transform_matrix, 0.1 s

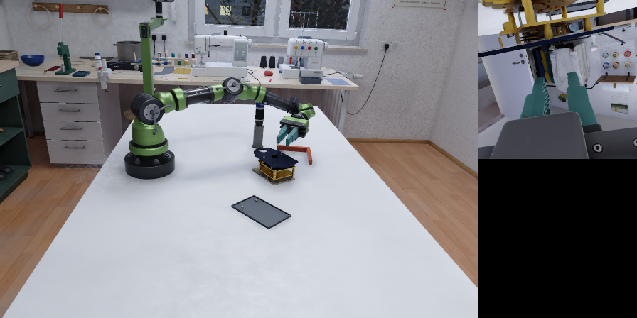R 459 0 118, -52 -83 -22, 85 -53 0, 24. Camera 222 -1189 571, 7 91 -41, 100 -5 4
matrix: 0.117 0.848 -0.517 0.459 0.185 -0.530 -0.827 0.000 -0.976 0.001 -0.219 0.118; gripper: 0.024

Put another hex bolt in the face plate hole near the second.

matrix: 0.257 0.753 -0.605 0.448 0.272 -0.657 -0.703 -0.010 -0.927 0.016 -0.374 0.139
